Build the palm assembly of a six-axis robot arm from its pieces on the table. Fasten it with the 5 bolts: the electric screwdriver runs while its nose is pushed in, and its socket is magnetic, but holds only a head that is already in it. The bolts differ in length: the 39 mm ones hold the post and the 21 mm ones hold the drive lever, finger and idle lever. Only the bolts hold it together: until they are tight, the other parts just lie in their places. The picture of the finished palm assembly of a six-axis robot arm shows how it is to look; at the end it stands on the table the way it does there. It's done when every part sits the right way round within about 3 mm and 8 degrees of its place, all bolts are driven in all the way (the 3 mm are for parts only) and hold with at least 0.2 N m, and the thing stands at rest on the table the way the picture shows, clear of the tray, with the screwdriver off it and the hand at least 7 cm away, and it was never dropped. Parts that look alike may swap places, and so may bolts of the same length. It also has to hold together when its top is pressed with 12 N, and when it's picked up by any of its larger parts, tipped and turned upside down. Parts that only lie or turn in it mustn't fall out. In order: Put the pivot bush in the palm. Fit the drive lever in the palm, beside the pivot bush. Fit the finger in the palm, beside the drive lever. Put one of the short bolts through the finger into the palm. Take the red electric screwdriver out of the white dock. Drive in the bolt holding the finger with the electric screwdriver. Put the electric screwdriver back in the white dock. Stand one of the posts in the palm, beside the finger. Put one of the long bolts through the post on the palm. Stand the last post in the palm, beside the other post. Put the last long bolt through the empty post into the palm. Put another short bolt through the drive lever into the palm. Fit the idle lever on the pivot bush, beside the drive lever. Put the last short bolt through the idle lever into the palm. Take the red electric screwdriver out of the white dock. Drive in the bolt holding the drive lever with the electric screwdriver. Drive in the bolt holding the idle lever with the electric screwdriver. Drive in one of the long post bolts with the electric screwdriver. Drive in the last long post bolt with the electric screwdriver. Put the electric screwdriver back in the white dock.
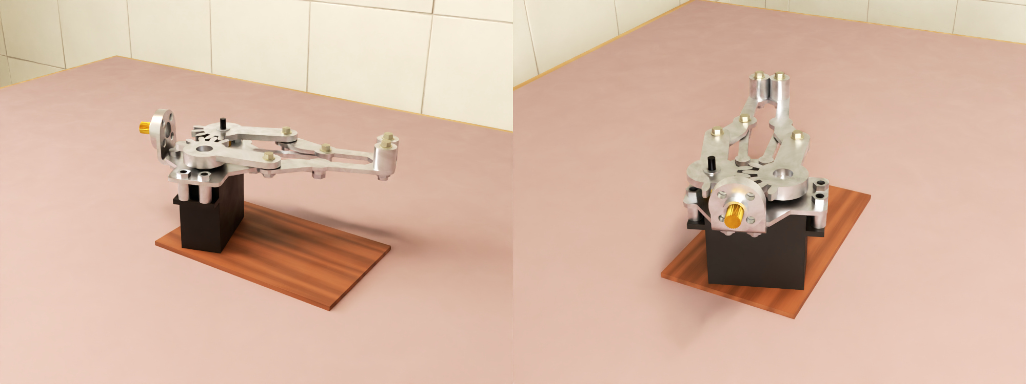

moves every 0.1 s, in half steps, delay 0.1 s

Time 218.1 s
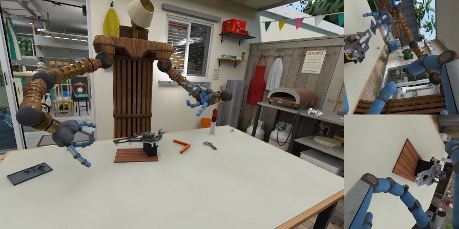C516 R405595447557563553580443481000t500492663i616500677m500509663r384500677e317528500 L528542515404507472509415449040t500530663i646500658m500471663r356500659e573561635

R561486522540524504500m500484486e536520487
R563486521541522506500
R566486523543520508500
R571488527543518508500e543522489
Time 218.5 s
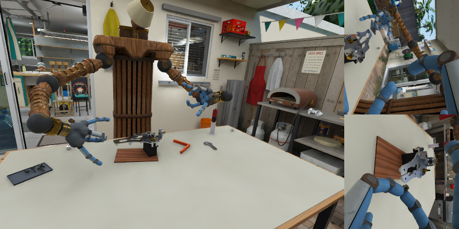C516 R418593451563550559577456455000t500492663i616500677m500509663r384500677e324532498 L528542515404507472509415449040t500530663i646500658m500471663r356500659e573561635

R572490531543518508500
R575492535543516508500e542546504
R574498541543514508500
R567504545537510507500e537558515
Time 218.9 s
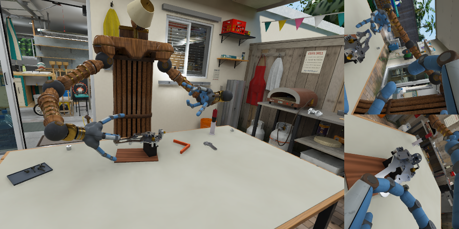C516 R437590459569531565572484432000t500492663i616500677m500509663r384500677e331539498 L528542515404507472509415449040t500530663i646500658m500471663r356500659e573561635

R556506542528508505500
R540508537517504502500
R525508527506502500500
R512506515
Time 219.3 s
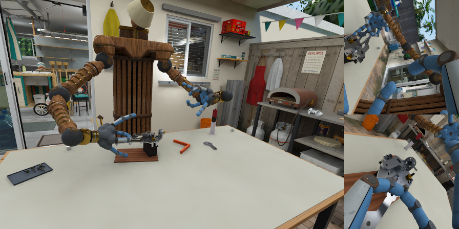C516 R448591467571522567569500427000t500492663i616500677m500509663r384500677e336549501 L528542515404507472509415449040t500530663i646500658m500471663r356500659e573561635

R501500506
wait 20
Rm500484485
Rt500507494
hold
hold
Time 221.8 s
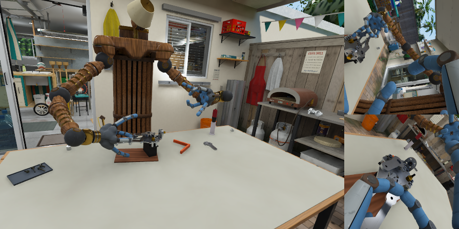C516 R449592469571522567568500427000t500492663i616500677m500509663r384500677e336550502 L528542515404507472509415449040t500530663i646500658m500471663r356500659e573561635

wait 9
Rt500507495
hold
hold
R499504502499500502500
R499510502495500505500
R498510500495500505500
R498508500497500505500
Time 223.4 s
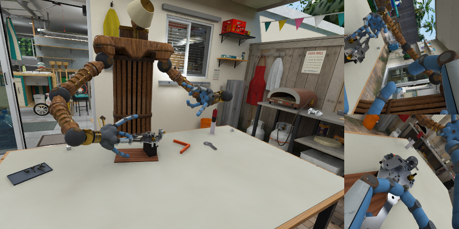C516 R449593469571524566568500427000t500492663i616500677m500509663r384500677e336549501 L528542515404507472509415449040t500530663i646500658m500471663r356500659e573561635

R499508502
R499506502
hold
R499500502
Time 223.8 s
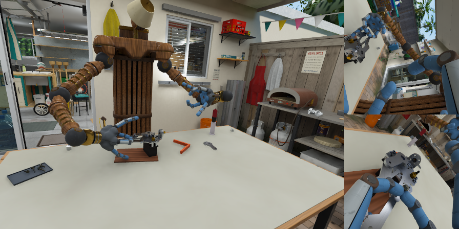C516 R449595468570527566568501427000t500492663i616500677m500509663r384500677e337549501 L528542515404507472509415449040t500530663i646500658m500471663r356500659e573561635

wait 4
Rm500483485
hold
R498500500
R496504501
R496506501
R498504500
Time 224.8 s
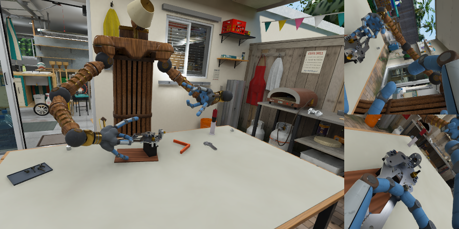C516 R449596468570527566568501427000t500492663i616500677m500509663r384500677e337550501 L528542515404507472509415449040t500530663i646500658m500471663r356500659e573561635

R499502502
hold
hold
R499498502
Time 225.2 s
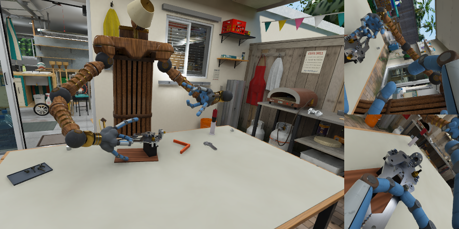C516 R449597468570527566568501427000t500492663i616500677m500509663r384500677e337550501 L528542515404507472509415449040t500530663i646500658m500471663r356500659e573561635

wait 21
Rm500483484
hold
hold
hold
hold
hold
hold
hold
hold
hold
hold
hold
Rt500507496
hold
hold
hold
hold
hold
hold
R498500500501500498500
R498500499505500495500
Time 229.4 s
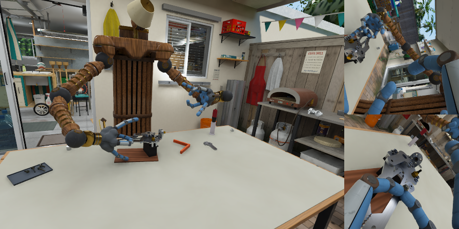C516 R449597469570527566568501427000t500492663i616500677m500509663r384500677e337550501 L528542515404507472509415449040t500530663i646500658m500471663r356500659e573561635

R498500499505500495500
R498500499503500495500
hold
Rt500503498m500491493
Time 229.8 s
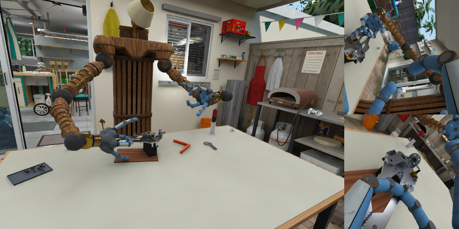C516 R449597468571522567568501427000t500492663i616500677m500509663r385500678e339552502 L528542515404507472509415449040t500530663i646500658m500471663r356500659e573561635

Rt500499500m500499500r499500500
Rm500501500r499500500
Rt500498500m500502500r499500500
Rt500498500m500503500r500500499
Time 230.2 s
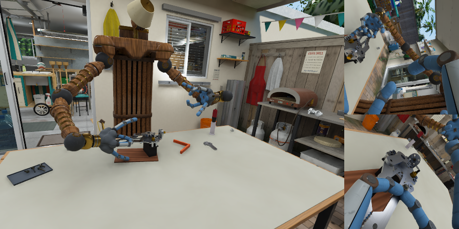C516 R449597468571522567568501427000t500491664i616500677m500509663r385500678e339552502 L528542515404507472509415449040t500530663i646500658m500471663r356500659e573561635

Rt500497500m500504500
Rt500495500i513500494m500504500r486500493
R499498502i520500489r479500489
Rt500498499i520500488r480500489
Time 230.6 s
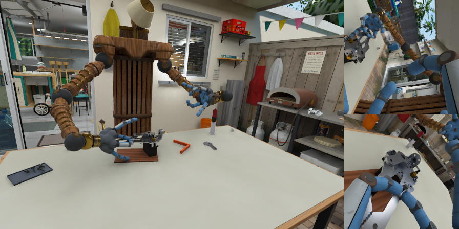C516 R449597468571522567568501427006t500487664i619500676m500513663r385500677e339552502 L528542515404507472509415449040t500530663i646500658m500471663r356500659e573561635

Ri515500489r478500487
Ri511500491r471500480
Ri508500493r464500473
R496504499i505500496r462500470
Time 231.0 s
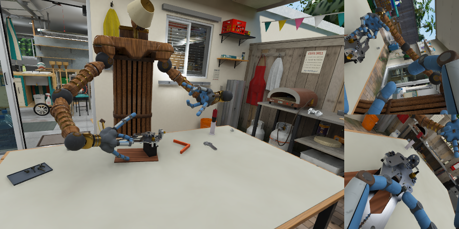C516 R449596468571521567569500427009t500486663i641500662m500515663r382500676e339552502 L528542515404507472509414449040t500530663i646500658m500471663r356500659e573561635

R491504496r461500468
R488500493t500494500m500506500r460501465
R487494491r461501465
R484486494r460501462
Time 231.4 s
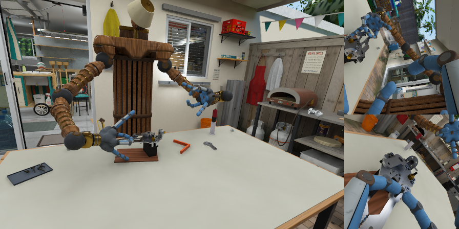C516 R449595468571520567569500427010t500485663i646500658m500515663r376500674e339552502 L528542515404507472509414449040t500530663i646500658m500471663r356500659e573561635

R479478499r463500461e479484497
R478478503r468499464
R481484505r474499468
R487492505
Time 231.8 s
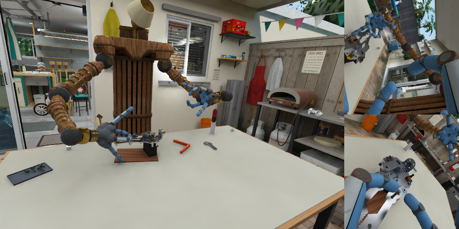C516 R446589467571521567568500427021t500480663i646500658m500520663r348501652e335549502 L528542515404507472509415449040t500530663i646500658m500471663r356500659e574561635

Rr503500504
Rr509500509
R499496502r510500511
hold
